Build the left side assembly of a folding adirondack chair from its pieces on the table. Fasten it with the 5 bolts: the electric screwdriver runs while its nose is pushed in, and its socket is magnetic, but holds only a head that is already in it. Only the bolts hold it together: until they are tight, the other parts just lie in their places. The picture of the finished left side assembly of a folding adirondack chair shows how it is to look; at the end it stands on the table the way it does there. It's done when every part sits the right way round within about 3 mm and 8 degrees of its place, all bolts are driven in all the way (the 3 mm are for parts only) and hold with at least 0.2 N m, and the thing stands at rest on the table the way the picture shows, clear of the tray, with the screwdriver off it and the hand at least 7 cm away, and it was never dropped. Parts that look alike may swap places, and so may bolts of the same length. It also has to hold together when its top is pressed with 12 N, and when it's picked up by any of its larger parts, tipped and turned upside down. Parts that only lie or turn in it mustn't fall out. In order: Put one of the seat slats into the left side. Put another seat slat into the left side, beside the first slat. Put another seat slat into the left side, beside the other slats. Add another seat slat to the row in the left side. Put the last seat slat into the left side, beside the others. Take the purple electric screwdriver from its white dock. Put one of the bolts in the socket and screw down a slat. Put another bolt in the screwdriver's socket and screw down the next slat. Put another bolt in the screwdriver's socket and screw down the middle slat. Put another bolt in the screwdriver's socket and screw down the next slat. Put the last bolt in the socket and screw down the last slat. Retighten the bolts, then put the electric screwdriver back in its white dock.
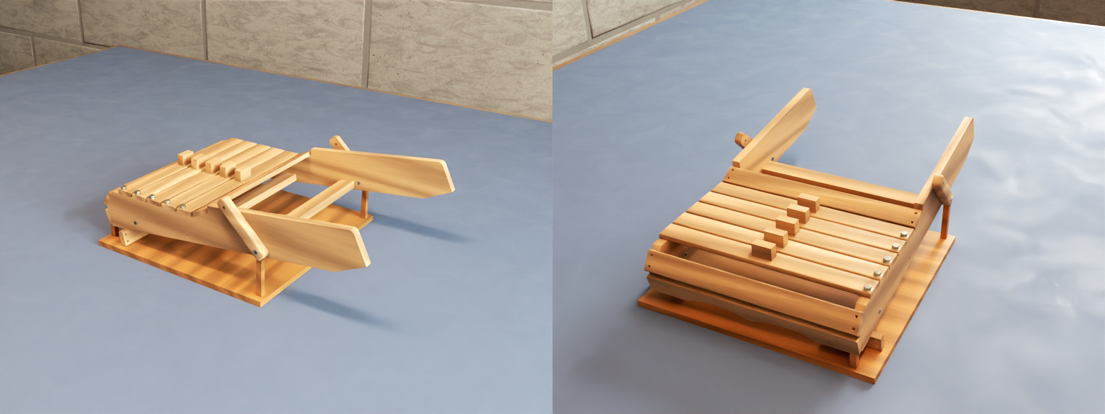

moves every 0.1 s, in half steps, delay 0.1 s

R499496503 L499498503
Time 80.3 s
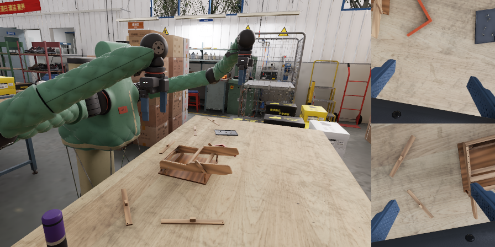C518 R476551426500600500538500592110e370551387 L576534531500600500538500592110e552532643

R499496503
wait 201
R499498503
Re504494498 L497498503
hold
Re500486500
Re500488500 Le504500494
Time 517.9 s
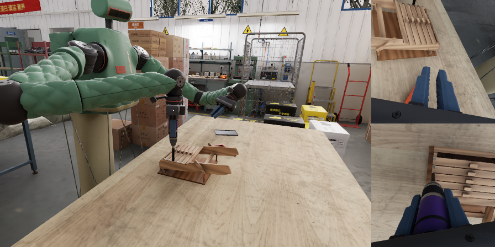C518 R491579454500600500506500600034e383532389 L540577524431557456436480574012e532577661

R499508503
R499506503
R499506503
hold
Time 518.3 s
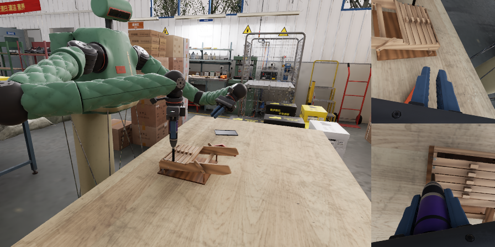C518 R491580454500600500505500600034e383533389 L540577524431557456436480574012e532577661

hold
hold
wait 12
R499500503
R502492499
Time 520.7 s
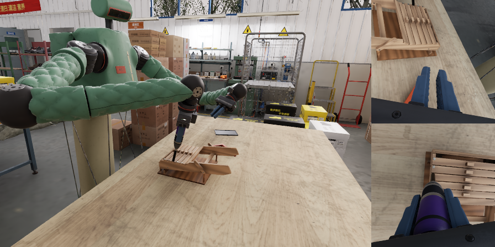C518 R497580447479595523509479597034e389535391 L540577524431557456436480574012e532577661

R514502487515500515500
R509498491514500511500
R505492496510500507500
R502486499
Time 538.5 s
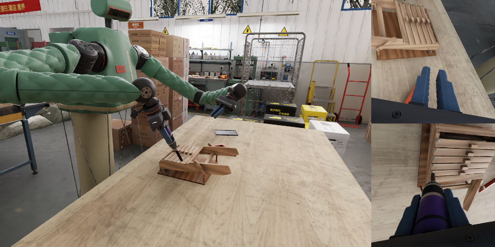C518 R488577443542588521501476597033e345518390 L540577524431557456436480574012e532577661

R472444447501508506500
R462460429501512508500
R458480420500514511500
R458488414501516513500
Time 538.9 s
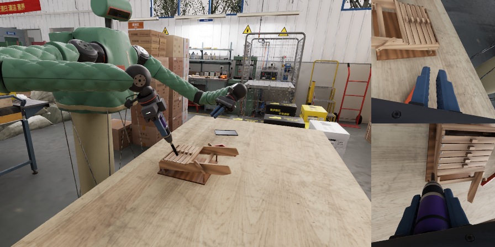C518 R483568433539590520508475597034e339512391 L540577524431557456436480574012e532577661

R459488413501516513500
R461490417501518513500
R458492416500520515500
R459492417500522515500
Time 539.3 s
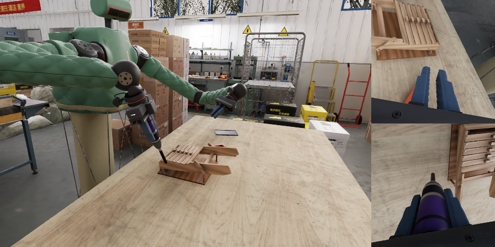C518 R474567413532593516523475594034e330504394 L540577524431557456436480574012e531577662

R461492417500522515500
R461492417499522513500
R458494416498524516500
R458492416498524516500
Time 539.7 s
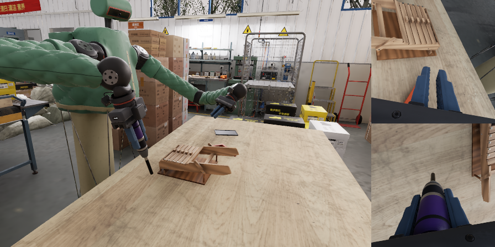C518 R467566398525596513538478590034e327502395 L540577524431557456436480574012e531577662

R462490418498524514500
R462490418498524514500e505514498
R462492418498524514500
R461492417497522512500
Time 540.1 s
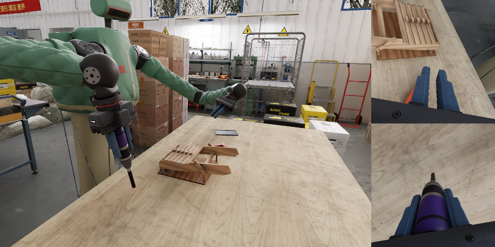C518 R458566378516598508557484581034e324501396 L540577524431557456436480574012e532578661

R463490416495522513500
R462494418495522513500
R461494421496520511500
R458494416495518509500
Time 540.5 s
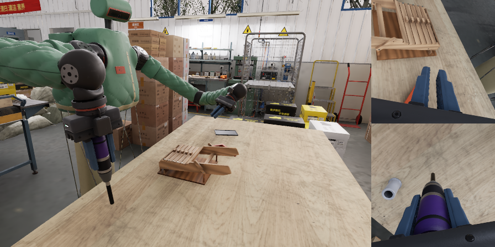C518 R451565362508600504568491572034e325501396 L540577524431557456436480574012e532577662

R459494417495516509500
R461496421495516509500
R463498427496514506500
R468504438495510504500
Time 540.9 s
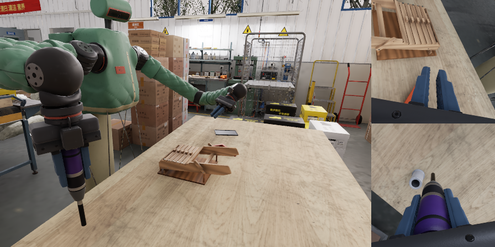C518 R443565345502600501577497563034e325501395 L540577524431557456436480574012e532577662

R474508450497506503500
R484514474
R491514489
hold
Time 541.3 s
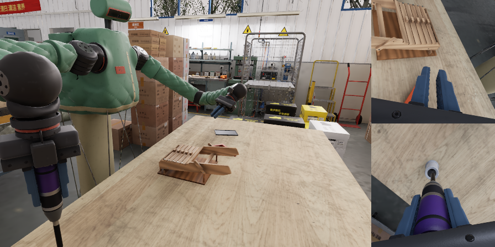C518 R438568334500600500580500559034e326502395 L540577524431557456436480574012e532577662

R498496501
hold
hold
hold
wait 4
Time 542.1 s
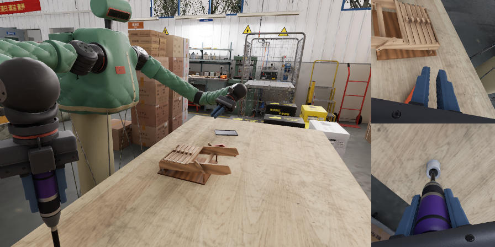C518 R437570333500600500580500560034e326502395 L540577524431557456436480574012e532577662

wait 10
R499502503
R499518503
R499540503
R497558503
R498566505
